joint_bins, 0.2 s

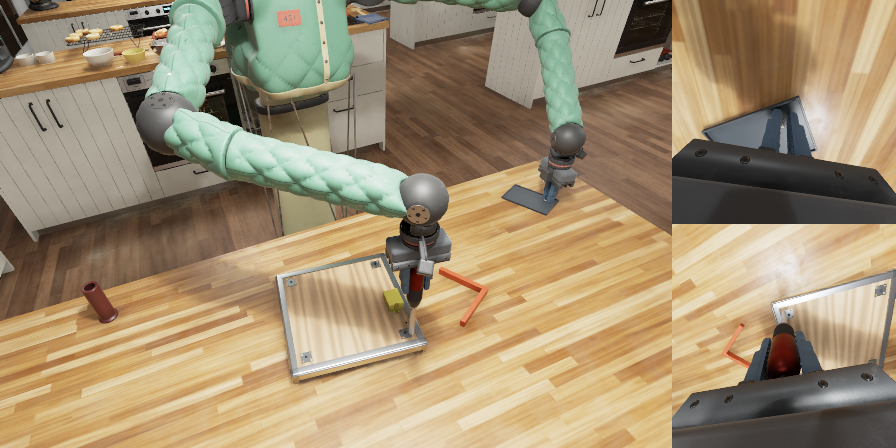R joints 77 23 -90 73 -100 81 -119, 917 -48 203, 0 0 -100, -17 -98 0, 32. L joints 61 74 -97 94 77 -56 105, 627 613 15, 0 0 -100, 99 -17 0, 10. Torso joints 822. Base. Camera 1390 -357 821, -74 24 -63, 36 93 -7

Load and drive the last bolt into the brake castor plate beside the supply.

128 128 128 128 128 128 128 1 128 128 128 128 127 129 129 24 128 128 128 128
